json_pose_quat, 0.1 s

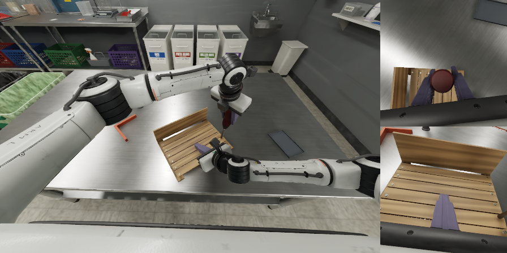R 456 -24 35, 66 43 -62, 55 -84 0, 0. L 523 -154 164, 24 -25 -94, -72 -69 0, 37. Base. Head 2 51. Camera 145 3 565, 63 2 -77, 3 -100 0
{"right": {"position": [0.456, -0.024, 0.035], "rotation": [0.124, -0.862, -0.256, -0.420], "gripper": 0.000}, "left": {"position": [0.523, -0.154, 0.164], "rotation": [0.067, 0.906, -0.385, 0.161], "gripper": 0.037}, "base": [0.000, 0.000, 0.000], "head": [0.029, 0.888]}

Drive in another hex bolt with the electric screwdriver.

{"right": {"position": [0.456, -0.026, 0.030], "rotation": [0.122, -0.865, -0.256, -0.414]}, "left": {"position": [0.524, -0.154, 0.157], "rotation": [0.068, 0.906, -0.385, 0.160], "gripper": 0.020}, "head": [0.031, 0.888]}
